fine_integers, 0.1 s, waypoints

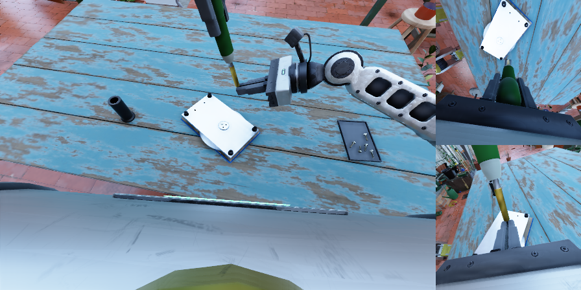R 425 -36 913, 16 87 -46, 98 -18 0, 3. L 436 28 1064, -6 -35 -94, 95 -29 5, 34. Base. Head 4 64. Camera 102 4 1230, 44 3 -90, 7 -100 0
42508,-3645,91286,-17143,-14322,-10406,277,43555,2778,106395,23135,16903,-3710,3432,0,0,0,703,11180

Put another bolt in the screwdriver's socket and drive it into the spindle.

42514,-3709,91297,-17156,-14321,-10375,20,43617,2784,106499,23143,16903,-3722,0,9,-1,-4,708,11175
